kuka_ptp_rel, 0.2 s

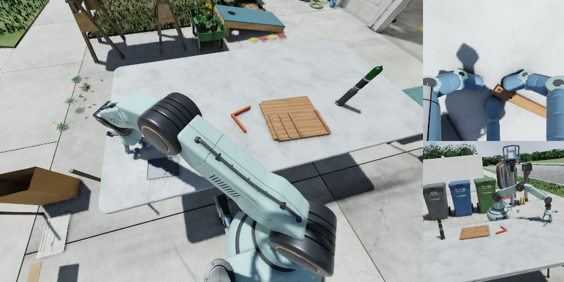R joints -45 55 59 -8 58 95, 434 467 1, 0 0 -100, 70 -72 0, 29, tips 0 -23 132, 19 11 133, -20 11 132. Torso joints 180. Base. Head -14 62. Camera 41 194 650, 46 -11 -88, -24 -97 0

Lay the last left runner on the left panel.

GRIP(26.2)
SET_thumb({thumb_x 0.0, thumb_y 2.9, thumb_z 0.0})
SET_index({index_x -2.1, index_y -1.2, index_z 0.5})
SET_middle({middle_x 2.4, middle_y -1.0, middle_z 0.0})
